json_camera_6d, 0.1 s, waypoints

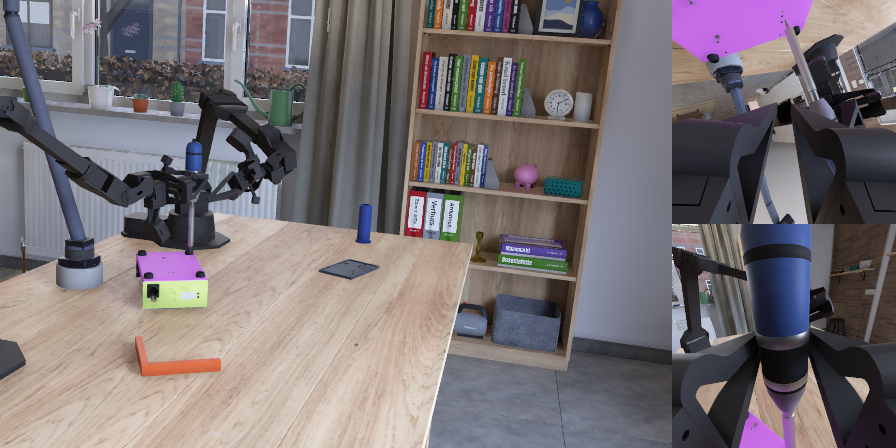R -290 -98 1597, 60 -21 77, 80 19 -57, 34. L -272 -61 1658, -79 44 -43, 38 -20 -90, 13. Camera 1298, 7 -97 -22
{"right": {"position": [-0.290, -0.098, 1.597], "rotation": [0.023, -0.959, -0.283, 0.801, 0.188, -0.569], "gripper": 0.034}, "left": {"position": [-0.272, -0.061, 1.658], "rotation": [0.480, 0.877, 0.008, 0.383, -0.201, -0.902], "gripper": 0.013}}

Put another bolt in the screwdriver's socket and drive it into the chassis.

{"right": {"position": [-0.311, -0.083, 1.584], "rotation": [0.015, -0.957, -0.291, 0.790, 0.190, -0.583], "gripper": 0.029}, "left": {"position": [-0.284, -0.074, 1.654], "rotation": [0.620, 0.776, -0.112, 0.219, -0.309, -0.926], "gripper": 0.013}}
